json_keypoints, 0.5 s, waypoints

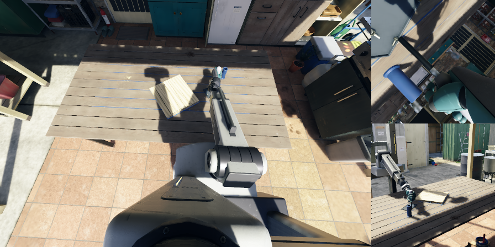R 758 -95 125, 63 -77 -5, 76 63 -18, 0, tips 35 65 102, 18 32 74, 5 29 74, -8 26 68, -19 27 69. Base. Camera 10 173 884, 36 1 -93, 3 -100 0
{"arm": {"points": [681.8, -2.2, 131.5, 749.9, -101.4, 127.1, 765.1, -88.8, 123.5], "thumb": [35.2, 65.3, 101.5], "index": [18.3, 31.9, 74.4], "middle": [5.1, 29.1, 73.9], "ring": [-8.3, 26.0, 68.3], "little": [-19.3, 27.4, 69.1]}, "base": [0.0, 0.0, 0.000]}

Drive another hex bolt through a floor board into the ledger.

{"arm": {"points": [679.5, -3.9, 133.0, 747.7, -103.0, 128.3, 762.8, -90.4, 124.8], "thumb": [34.2, 67.2, 100.6], "index": [19.6, 31.8, 74.0], "middle": [5.2, 29.1, 73.8], "ring": [-8.7, 29.0, 54.3], "little": [-17.8, 27.8, 47.1]}, "base": [0.1, 0.1, 0.000]}
